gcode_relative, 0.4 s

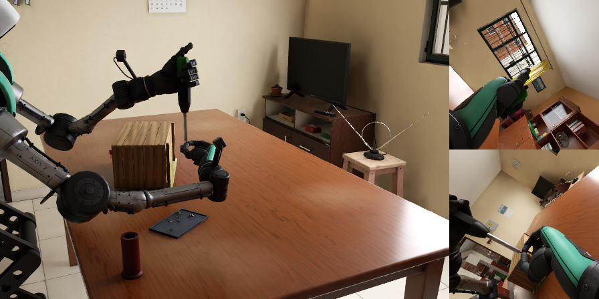R 565 -59 204, -51 84 17, 85 52 0, 0, tips 18 40 106, 19 52 108, 6 45 63, -10 43 56, -22 42 51. L 586 -109 427, 44 -86 26, -86 -49 -16, 0, tips 67 -95 78, 21 -39 84, 5 -29 73, -11 -31 73, -29 -44 76. Base. Camera 156 -1243 582, 39 87 -30, 91 -41 0

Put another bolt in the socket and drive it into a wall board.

T2 G91 G1 X1.5 Y-0.3 Z1.4 A0.2 B0.0 C2.5 S0.0
